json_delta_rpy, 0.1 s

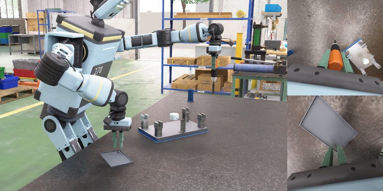R 324 -349 39, 0 0 -100, -100 -9 0, 15. L 675 263 309, 1 0 -100, -15 -99 0, 30. Base. Camera 789 -1570 558, -27 94 -22, 96 28 0

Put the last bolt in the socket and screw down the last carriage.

{"left": {"grip": 0.00}}
